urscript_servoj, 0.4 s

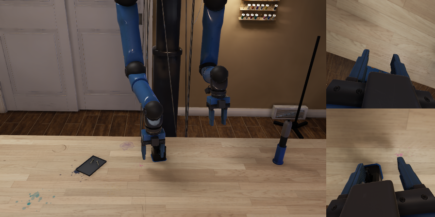R joints -17 24 65 -1 -89 5, 558 -76 58, 0 0 -100, 20 -98 1, 68. L joints -1 -5 119 -3 -102 12, 434 219 154, 21 4 -98, 20 -98 0, 48. Torso joints 738. Base. Camera 1633 -74 877, -88 3 -48, 2 100 3
servoj([-0.2888, 0.4169, 1.1340, -0.0090, -1.5496, 0.0873]) # right
rq_move(70) # right
servoj([-0.0214, -0.0917, 2.0810, -0.0484, -1.7835, 0.2110]) # left
rq_move(126) # left
set_torso([0.738])
set_base([0.000, 0.000, 0.0000])

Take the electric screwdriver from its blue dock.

servoj([-0.2819, 0.4128, 1.1423, -0.0091, -1.5540, 0.0802]) # right
servoj([-0.0216, -0.0919, 2.0813, -0.0486, -1.7827, 0.2109]) # left
set_base([0.000, 0.000, 0.0002])
